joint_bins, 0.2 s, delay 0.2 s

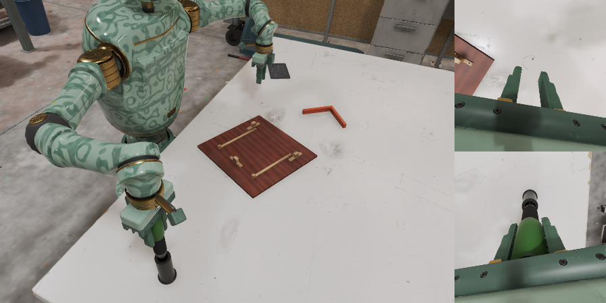R joints 107 72 -81 71 133 -129 46, 511 -562 193, -1 0 -100, -1 -100 0, 37. L joints 98 64 -83 126 126 -114 99, 429 268 122, 0 0 -100, 1 100 0, 29. Torso joints 212. Base. Camera 820 -846 792, -32 66 -68, 90 44 0

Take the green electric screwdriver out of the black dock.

149 121 120 121 151 100 149 2 128 128 128 128 128 128 128 66 128 128 128 128
